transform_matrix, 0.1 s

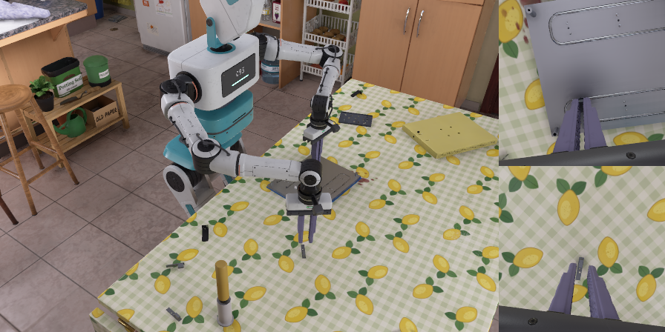R 595 -289 92, 0 0 -100, -81 -59 0, 20. L 398 151 36, 1 0 -100, -15 -99 0, 7. Base. Camera 1045 -1211 1153, -46 65 -61, 82 57 -2
right matrix: 0.588 -0.809 -0.002 0.595 -0.809 -0.588 -0.001 -0.289 0.000 0.002 -1.000 0.092; gripper: 0.020
left matrix: 0.988 -0.154 0.007 0.398 -0.154 -0.988 0.000 0.151 0.007 -0.001 -1.000 0.036; gripper: 0.007
base: 0.000 0.000 0.000

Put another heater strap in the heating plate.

right matrix: 0.588 -0.809 -0.002 0.596 -0.809 -0.588 -0.001 -0.289 0.000 0.002 -1.000 0.092
left matrix: 0.988 -0.154 0.007 0.399 -0.154 -0.988 0.000 0.154 0.007 -0.001 -1.000 0.031; gripper: 0.000
